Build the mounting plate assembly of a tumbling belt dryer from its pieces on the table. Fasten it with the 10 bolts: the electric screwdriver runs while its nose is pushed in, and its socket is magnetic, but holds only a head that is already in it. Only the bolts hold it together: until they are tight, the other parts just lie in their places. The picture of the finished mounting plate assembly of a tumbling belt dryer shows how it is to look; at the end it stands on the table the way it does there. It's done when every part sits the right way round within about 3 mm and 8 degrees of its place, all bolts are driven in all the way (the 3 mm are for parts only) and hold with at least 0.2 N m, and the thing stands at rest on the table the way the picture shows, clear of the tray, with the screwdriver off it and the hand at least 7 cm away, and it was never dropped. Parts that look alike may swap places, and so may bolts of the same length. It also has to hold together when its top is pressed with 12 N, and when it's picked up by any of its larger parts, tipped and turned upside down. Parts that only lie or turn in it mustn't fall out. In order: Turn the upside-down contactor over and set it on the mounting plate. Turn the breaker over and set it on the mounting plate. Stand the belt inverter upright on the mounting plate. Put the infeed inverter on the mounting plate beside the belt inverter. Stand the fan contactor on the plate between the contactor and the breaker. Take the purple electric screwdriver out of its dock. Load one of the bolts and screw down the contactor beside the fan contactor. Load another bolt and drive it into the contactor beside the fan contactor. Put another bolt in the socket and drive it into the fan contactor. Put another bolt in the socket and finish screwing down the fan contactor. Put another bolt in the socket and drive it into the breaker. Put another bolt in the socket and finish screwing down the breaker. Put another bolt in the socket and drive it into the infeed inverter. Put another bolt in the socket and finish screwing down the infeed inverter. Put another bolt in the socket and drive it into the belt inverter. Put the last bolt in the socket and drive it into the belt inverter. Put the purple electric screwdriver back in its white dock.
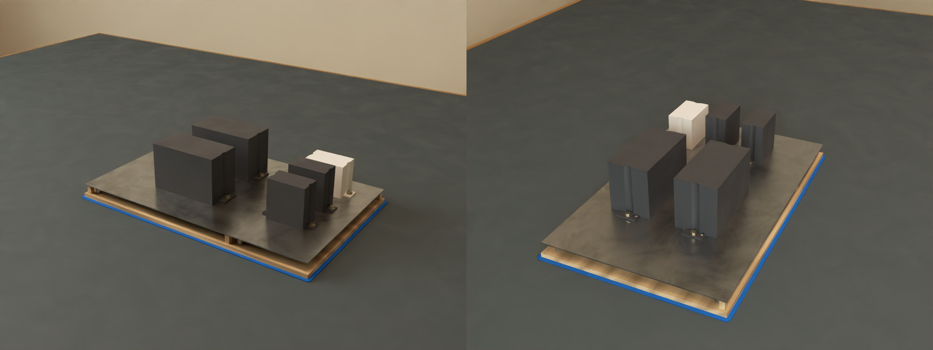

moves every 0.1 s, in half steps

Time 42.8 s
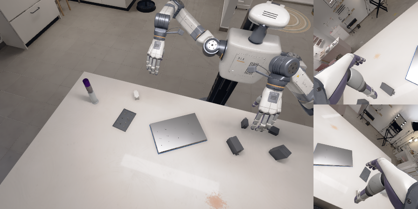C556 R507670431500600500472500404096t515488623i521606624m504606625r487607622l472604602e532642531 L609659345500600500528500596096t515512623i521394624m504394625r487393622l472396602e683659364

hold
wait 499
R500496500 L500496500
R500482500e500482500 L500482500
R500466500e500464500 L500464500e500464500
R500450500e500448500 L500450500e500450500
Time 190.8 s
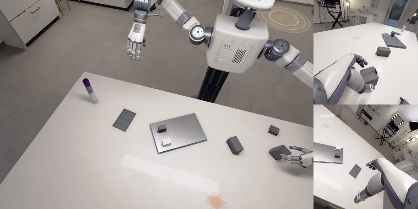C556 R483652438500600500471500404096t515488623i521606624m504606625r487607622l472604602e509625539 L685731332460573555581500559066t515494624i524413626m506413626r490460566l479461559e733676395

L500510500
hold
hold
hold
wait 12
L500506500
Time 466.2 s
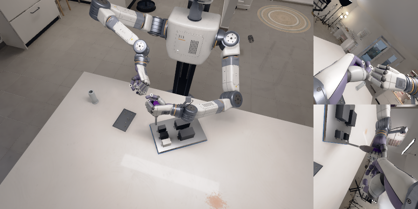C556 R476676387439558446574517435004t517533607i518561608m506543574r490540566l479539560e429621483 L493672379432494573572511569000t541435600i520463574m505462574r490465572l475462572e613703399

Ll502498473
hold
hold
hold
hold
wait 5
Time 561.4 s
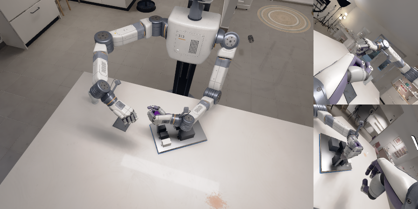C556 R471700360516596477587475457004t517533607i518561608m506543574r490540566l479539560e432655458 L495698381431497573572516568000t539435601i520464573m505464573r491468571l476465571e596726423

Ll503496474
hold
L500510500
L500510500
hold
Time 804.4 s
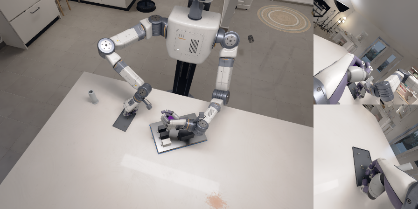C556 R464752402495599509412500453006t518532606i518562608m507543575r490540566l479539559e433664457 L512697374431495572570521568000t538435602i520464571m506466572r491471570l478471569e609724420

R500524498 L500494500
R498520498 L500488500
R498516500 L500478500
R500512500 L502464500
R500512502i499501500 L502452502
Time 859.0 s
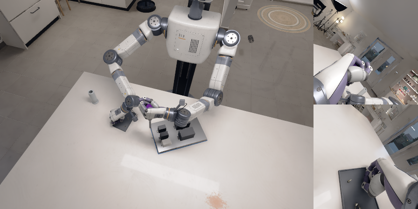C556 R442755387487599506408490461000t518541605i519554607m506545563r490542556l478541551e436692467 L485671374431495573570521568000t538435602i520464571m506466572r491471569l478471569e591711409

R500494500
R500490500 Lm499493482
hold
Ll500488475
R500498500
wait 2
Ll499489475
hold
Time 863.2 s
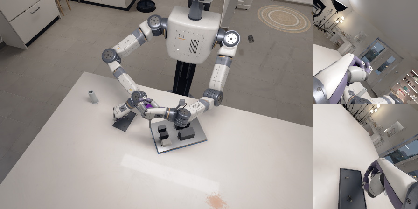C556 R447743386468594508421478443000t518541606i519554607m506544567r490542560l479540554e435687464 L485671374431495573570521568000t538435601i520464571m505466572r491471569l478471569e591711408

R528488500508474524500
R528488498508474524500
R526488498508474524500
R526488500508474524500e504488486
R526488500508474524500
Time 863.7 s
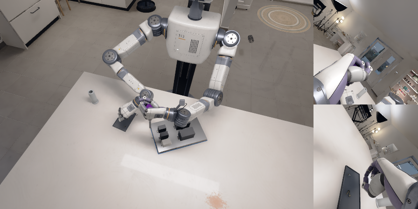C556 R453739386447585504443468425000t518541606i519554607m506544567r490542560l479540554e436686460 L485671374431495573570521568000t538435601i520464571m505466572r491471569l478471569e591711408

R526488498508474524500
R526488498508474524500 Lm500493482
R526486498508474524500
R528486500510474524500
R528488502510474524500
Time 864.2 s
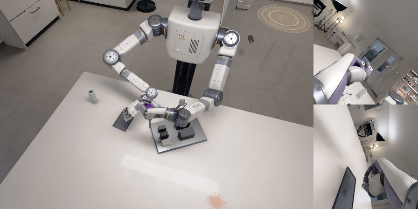C556 R459735385430571495469464412000t518541606i519554607m506544567r490542560l479540554e438684457 L485671374431495573570521568000t538435601i520464571m505466572r491471569l478471569e591711408

R528488502508474524500e504484486
R526488502508474524500 Lr499488477
R526488500508474524500
R526490502508474524500
R528488502508472524500 Lt496494498
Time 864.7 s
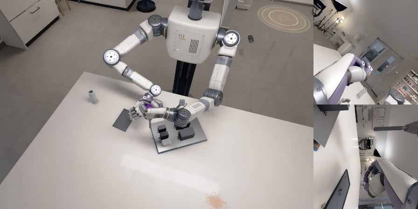C556 R466732385419556482498467406000t518541606i519554607m506544567r490542560l479540554e439680454 L485671374431495573570521568000t538435601i520464571m505466571r491471569l478471569e591711408

R526488502510474524500
R526488502510474524500
R526486500508474524500e502476490
R524488500508474524500 Lt496494496l500488475
R522488500508474524500
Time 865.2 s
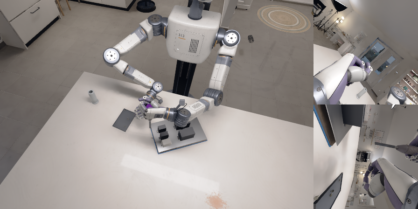C556 R472728384415540466526477406000t518541606i519554607m506544567r490542560l479540554e439675452 L485671374431495573570521568000t538435603i520464571m505466571r491471569l478471569e591710409

R522490502508474522500
R522488502508472522500 Ll499489475
R520490502508474524500
R520490502508476522500
R520490500508480520500e494490502
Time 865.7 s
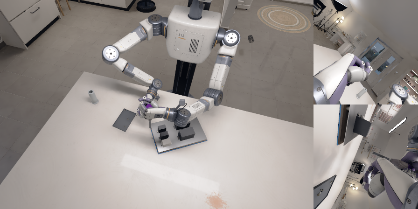C556 R478725384418525449550491414000t518541606i519554607m506544567r490542560l479540554e438670451 L485671374431495573570521568000t537435602i520464571m506466571r491471569l478471569e591710409

R516490500506482516500
R512492502504486512500e492498508
R508494500502490508500
R506496500502494506500
Lt497495497
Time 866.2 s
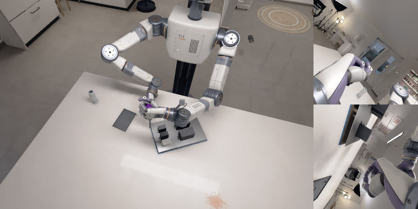C556 R481723384422519441560500420000t518541606i519554607m506544567r490542560l479540554e437669453 L485671374431495573570521568000t537435602i520464571m506466571r491471569l478471569e591711408

hold
hold
Li502492484
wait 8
Li501492484
hold
Lr498488477l499489475
hold
hold
hold
Rt501501500
Lt496495498
hold
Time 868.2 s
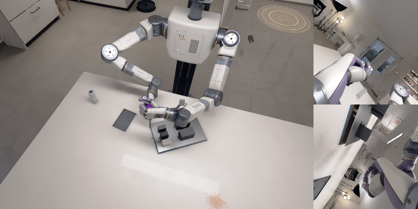C556 R481723383422519441560501420000t518541606i519554607m506544567r490542560l479540554e437669452 L485671374431495573570521568000t538435601i520464571m506466571r491471569l478471569e591711408

Rt500502499
hold
hold
hold
hold
hold
hold
Lt497495497
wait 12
Lm499493482
Lr499487477
hold
hold
hold
hold
hold
Lm500493482
hold
hold
hold
hold
R506500498500502500500
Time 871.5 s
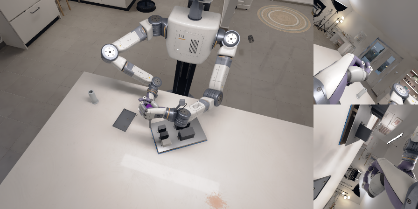C556 R481723383422519441560501420000t518541606i519554607m506544567r490542560l479540554e437669452 L485671374431495573570521568000t538435602i520464571m505466571r491471569l478471569e591711408

R514500496 Lt496495498
R526500490500506498500
R538500482498510498500
R550500477498512498500
R556502475498512498500e561524449
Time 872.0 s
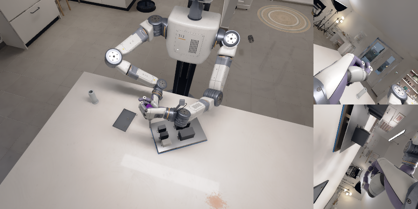C556 R488723380418519446555499417000t518541606i519554607m506544567r490542560l479540554e444673446 L485671374431495573570521568000t537435602i520464571m505466571r491471569l478471569e591711408

R560502475498514498500
R560502475498514498500
R554502477498512498500
R544502481498510500500 Lr498488477
R532502484500508500500 Lt497494497
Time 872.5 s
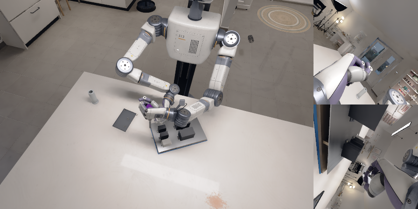C556 R502724374413520455545497411000t518541606i519554607m506544567r490542560l479540554e460680435 L485671374431495573570521568000t537435602i520464571m505466571r491471569l478471569e591711408

R522500488 Ll500488475
hold
hold
Lt496494496
hold
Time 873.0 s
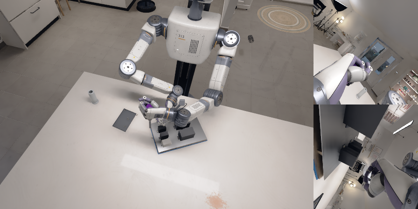C556 R504724373412520457544497410000t518541606i519554607m506544567r490542560l479540554e463681434 L485671374431495573570521568000t538435602i520464571m505466571r491471569l479471569e591711408

hold
hold
hold
Ll499489475
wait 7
Ll499489475
Lt497495498
hold
R498502498t499502499
R494504494e502494500
R488508488
R486510484498500498500
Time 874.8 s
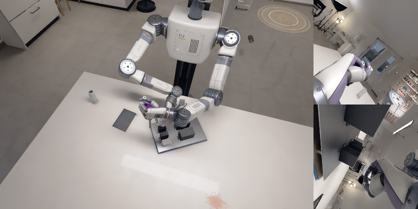C556 R503724371412520457544497410000t517541606i519554608m506544567r490542560l479540554e463680434 L485671374431495573570521568000t538435602i520464571m505466571r491471569l478471569e591710409

R482514482500500498500
R482512478
R482512478
R480508478
R480504480500500498500 Lt496495497
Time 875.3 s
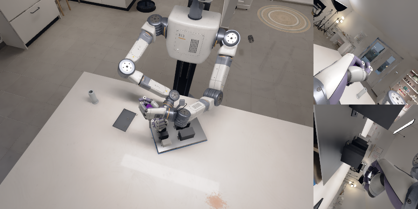C556 R499728366412521457544497410000t517541606i519554608m506544567r490542560l479540554e461681435 L485671374431495573570521568000t538435602i520464571m505466571r491471569l478471569e591711409

R480500478
R484498484t501501499
R490496488
R496494494 Lt497495497
R500494498 Lr499487477
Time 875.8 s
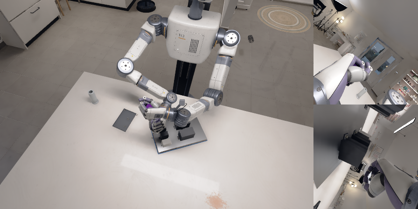C556 R495727362412521457543497410000t518541606i519554607m506544567r490542560l479540554e459680436 L485671374431495573570521568000t537435601i520464571m505466571r491471569l478471569e591711409

R500496500e500492496
R500496500
R500496500
R500496502
R500496502
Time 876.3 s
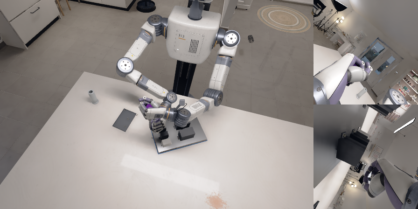C556 R495726362412521457544497410000t518541606i519554607m506544567r490542560l479540554e459679435 L485671374431495573570521568000t538435601i520464571m505466571r491471569l478471569e591711408

hold
hold
hold
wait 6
Rt500503499i501496498
Rt500505498i501495497m500500499r499500498l500501499 Lt496495498
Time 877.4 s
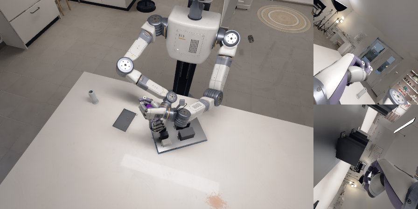C556 R495726362412521457544497410000t518541606i519554607m506544567r490542560l479540554e459679435 L485671374431495573570521568000t538435601i520464571m505466571r491471569l478471569e591711408

Rm500500498l500501498
R500498500t500506497m500500497r500501497
Ri501494496r500501498l500501498 Lr498488477
Rm500501498
hold
Rr500500499
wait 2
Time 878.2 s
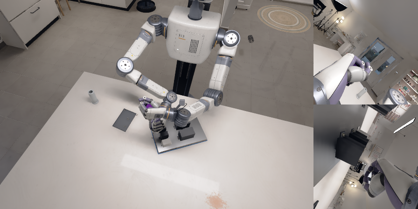C556 R495726362412521457544497410000t518541606i519554607m506545563r490543556l478542551e459679435 L485671374431495573570521568000t537435602i520464571m505466571r491471569l478471569e591711408

hold
hold
Lt497495497
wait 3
R500498502i501494497
hold
hold
Rt501505497
hold
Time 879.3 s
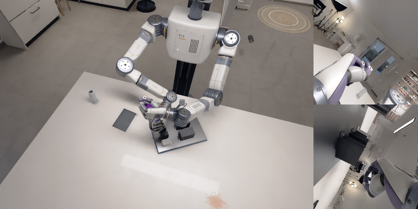C556 R495726362412521457544497410000t517541606i519554608m506545563r490543556l478542551e459679435 L485671374431495573570521568000t537435601i520464571m505466571r491471569l478471569e591711408

R500502500 Ll500488475
hold
hold
R502502500
hold
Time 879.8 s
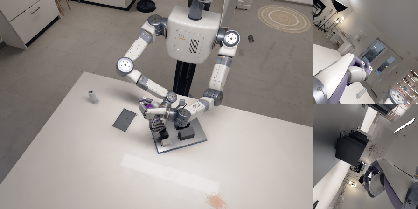C556 R495726362412521457544497410000t517541606i519554608m506545563r490543556l478542551e459679435 L485672374431494573570521568000t537435601i520464571m505466571r491471569l479471569e591711409

hold
hold
hold
Ll499489475
hold
hold
hold
Lm500492482
hold
hold
Lr499487477
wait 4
Ll499489475
Rt502506497
hold
hold
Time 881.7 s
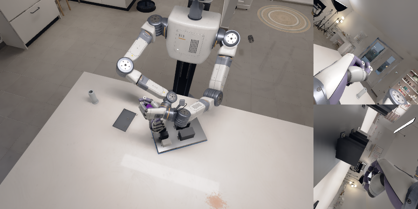C556 R495726362412521457544497410000t518541606i519554608m506545563r490543556l478542551e459679435 L485671374431494573570521568000t537435601i520464571m506466571r491471569l478472569e591711408

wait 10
Lr498488477
hold
hold
hold
hold
hold
Rt501503498i501497498
Rt500499500i500499500
Rt500498500i500502500
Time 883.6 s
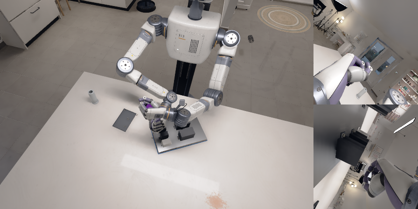C556 R495726362412521457544497410000t518540606i519553608m506545563r490543556l478542551e459679435 L485671374431494573570521568000t537435601i520464571m506466571r491471569l478472569e591711408

Rt500496500i499505500
R500500500t500493501i499508500m500500502r500499502l500499501
Rm500499506r500497503l501498505
Rt500496500r500498506l500499503
Rm500500506r500499504l501499505
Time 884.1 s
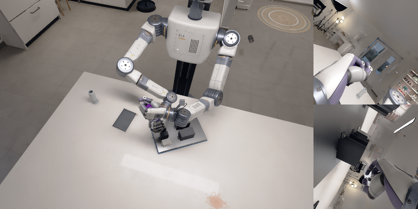C556 R495726362412521457544497410005t518533607i518561608m506544568r490540560l478540554e459679435 L485671374431495573570521568000t537435601i520464571m506466571r491471569l478472569e591711408

Rm500500502l501499504 Ll499488475
Rm500500502r500500502
R500502500m500500502r500500502l500499502 L500496500
R500504502r500500502 L500490500
R504506504m500500502r500500502l500500501 L500480500
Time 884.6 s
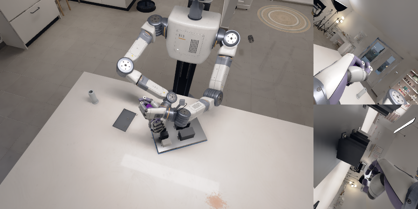C556 R495727362412521457544497410006t518533606i518562608m506544572r490540564l479539559e459679435 L485671374431495573570521568000t537435601i520464571m506466571r491471569l478472569e591711408

R508508506m500500502r500500502 L502468502
R510506510502500496500t500501500i500499500r500500502 L502456502
R510502514506502492500m500500501 L500444502
R502494516510502484500m500499501 L498436502
R490490518516504474500 L500430502
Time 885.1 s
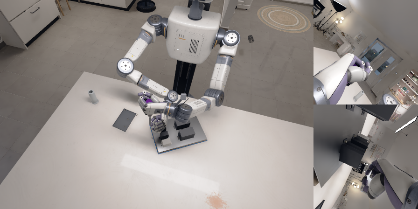C556 R497728365414528458543498410004t518533606i518561608m506544574r490540566l479539559e459680436 L485659375431495573570521568000t537435601i520464571m506466571r491471569l478472569e590706405

R476486518524506464500 L502430500
R466484518531506458500e440468535 L504430500
R458482515531506454500 L512440496
R454482517533506452500 L522460490
R454484517533506450500 L530492484
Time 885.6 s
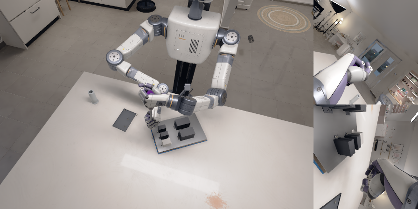C556 R489726370429565474539506408004t518533606i518561608m506543574r490540566l479539559e444673446 L487645374431495572570521568000t537435601i520464571m506466571r491471569l478472569e591698399

R454484517533506450500 L532526480t496494497e526512500
R452486517533506452500 L530560482
R452486515533506452500 L522582488r499487477
R456488515531506454500 L516592494
R460490515527506458500e476484536 L510594494498500498500
